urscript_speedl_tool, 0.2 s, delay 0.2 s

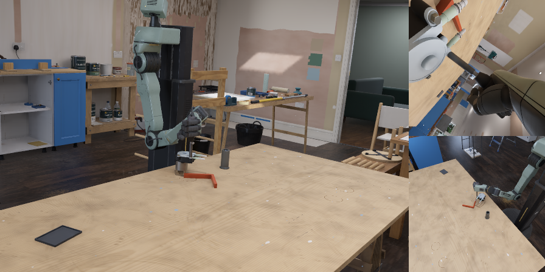R -91 405 1838, -75 7 -66, 66 2 -75, 0, tips 44 75 124, 27 47 79, 7 46 79, -13 43 72. Base. Camera 615, 1 22 98, 100 -7 0

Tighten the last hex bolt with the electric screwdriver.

speedl(in_tool([0.003, 0.000, 0.001, 0.00, 0.00, 0.00]), a=5)
rq_move(255)
set_thumb([0.000, 0.000, 0.000])
set_index([0.000, 0.000, 0.000])
set_middle([0.000, 0.000, 0.000])
set_ring([0.000, 0.000, 0.000])
set_base([0.000, 0.000, 0.00])
